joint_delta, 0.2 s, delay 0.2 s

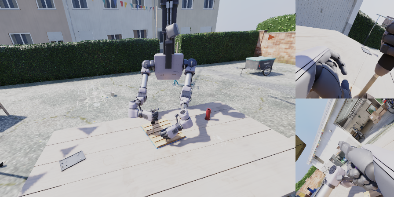R joints 29 7 79 96 -81 16, 561 -54 217, -45 89 2, 89 45 5, 0, tips 65 95 80, 21 35 64, 5 32 59, -11 30 57, -28 41 70. L joints 38 -11 54 58 -64 -9, 629 -58 69, -25 -84 -49, -94 33 -7, 3, tips 15 -34 108, 22 -59 109, 5 -43 74, -11 -40 66, -27 -38 59. Torso joints 407. Base. Camera 1458 0 734, -90 -15 -41, -14 99 -5

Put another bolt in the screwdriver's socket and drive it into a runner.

R499501494504500495500t499501500i500502497m500504498r500502498l500501500 L499499503498499502499t500500500i500500500m500499500r500500500l500500500
